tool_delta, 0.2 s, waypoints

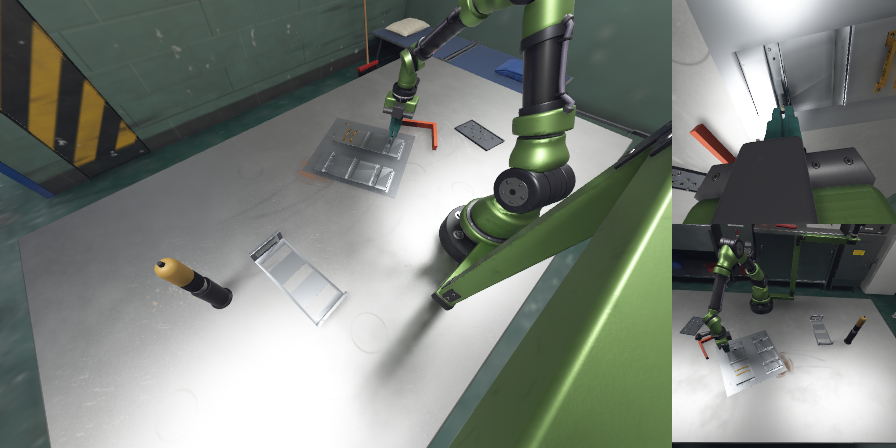R 200 496 680, -1 100 -1, -93 0 37, 5. Camera 531, 0 85 52, 100 0 0

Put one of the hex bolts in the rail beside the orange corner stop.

R500501503500500500495
